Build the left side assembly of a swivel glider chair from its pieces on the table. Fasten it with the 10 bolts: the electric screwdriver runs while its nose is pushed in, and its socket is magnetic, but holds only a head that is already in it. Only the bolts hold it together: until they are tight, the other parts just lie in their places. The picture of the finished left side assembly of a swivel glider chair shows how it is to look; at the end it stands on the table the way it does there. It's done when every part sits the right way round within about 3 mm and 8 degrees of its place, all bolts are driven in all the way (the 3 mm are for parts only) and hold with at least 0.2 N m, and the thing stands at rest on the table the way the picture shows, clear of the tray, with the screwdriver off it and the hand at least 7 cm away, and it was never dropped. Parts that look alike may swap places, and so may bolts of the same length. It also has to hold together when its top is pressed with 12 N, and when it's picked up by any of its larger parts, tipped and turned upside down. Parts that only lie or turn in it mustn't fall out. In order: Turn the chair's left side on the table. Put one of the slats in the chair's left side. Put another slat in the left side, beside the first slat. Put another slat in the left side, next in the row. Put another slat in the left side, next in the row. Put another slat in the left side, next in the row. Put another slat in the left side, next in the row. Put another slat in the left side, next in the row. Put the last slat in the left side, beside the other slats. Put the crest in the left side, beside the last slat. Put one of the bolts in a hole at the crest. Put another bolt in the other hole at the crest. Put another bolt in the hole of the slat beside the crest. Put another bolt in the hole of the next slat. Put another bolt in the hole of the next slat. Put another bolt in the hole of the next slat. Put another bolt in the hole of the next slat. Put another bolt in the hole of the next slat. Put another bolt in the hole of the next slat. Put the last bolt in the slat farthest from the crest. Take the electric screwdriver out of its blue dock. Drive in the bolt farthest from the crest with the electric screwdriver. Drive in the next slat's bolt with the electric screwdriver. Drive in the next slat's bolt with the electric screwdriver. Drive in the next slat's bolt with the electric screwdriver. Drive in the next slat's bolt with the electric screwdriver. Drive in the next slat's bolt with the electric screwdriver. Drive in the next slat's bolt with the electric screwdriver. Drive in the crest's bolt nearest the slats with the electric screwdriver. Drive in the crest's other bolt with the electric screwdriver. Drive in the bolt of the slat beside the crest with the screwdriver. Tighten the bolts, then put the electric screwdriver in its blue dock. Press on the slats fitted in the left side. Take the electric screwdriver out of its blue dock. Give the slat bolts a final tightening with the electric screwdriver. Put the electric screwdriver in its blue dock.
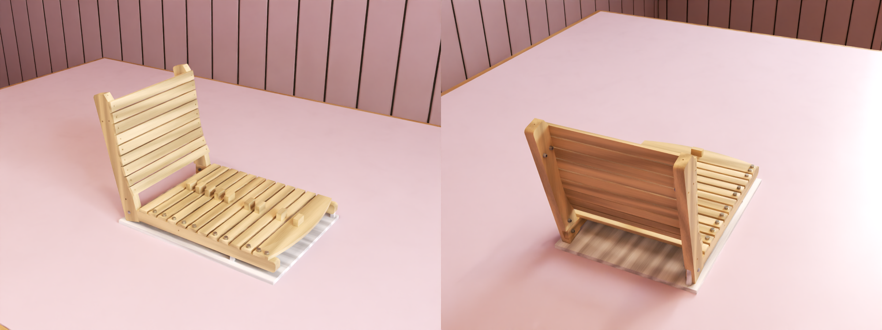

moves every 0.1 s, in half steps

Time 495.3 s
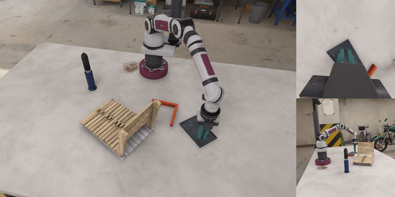C545 R559691373500600501401499512010

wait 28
R500502500
R500506500
R500510500
R500516500500498500500
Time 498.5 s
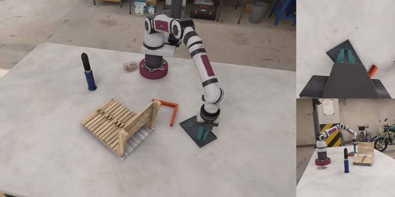C545 R559692373499600501401499512010

R500516500
R500514500
R502510499
hold
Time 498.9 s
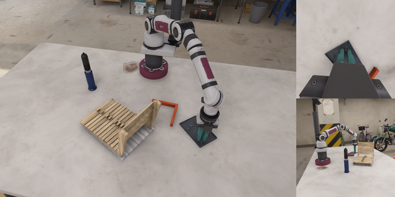C545 R559695373499600501401499511010

R500504500
hold
R500500500500500500497
R500500500500500500505
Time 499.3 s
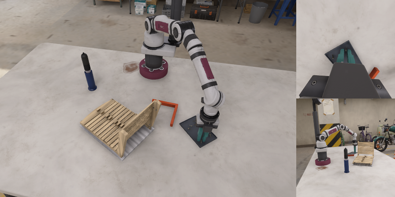C545 R559695373500600501401499511007

hold
R500500500500500500505
hold
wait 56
R498498501
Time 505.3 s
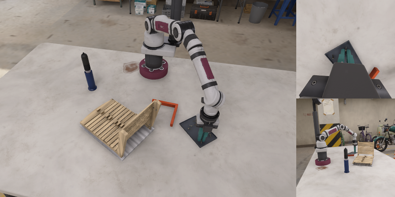C545 R559695373500600501401499511007

R497490503
R490478506500496504500
R473464515502488512500
R452458527506478521500
